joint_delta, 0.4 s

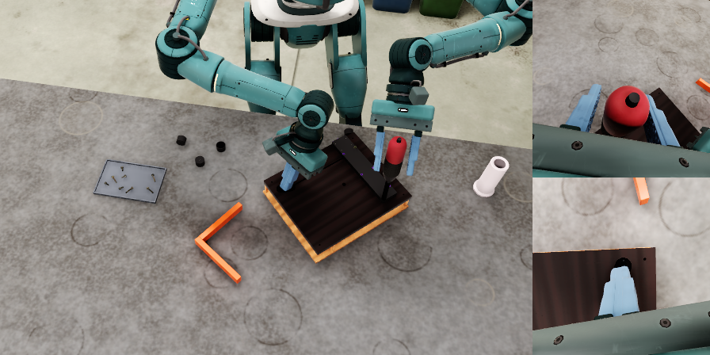R joints 85 23 -93 86 -111 94 117, 532 -129 823, 19 -26 -95, -80 -60 0, 0. L joints 87 30 -79 98 -133 70 53, 612 59 983, 75 -19 -64, -30 -95 -7, 50. Torso joints 298. Base. Camera 1154 -239 1830, -54 6 -84, 10 100 0

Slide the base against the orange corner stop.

R495500498499500494500501 L497486496471502496490500 B500500500
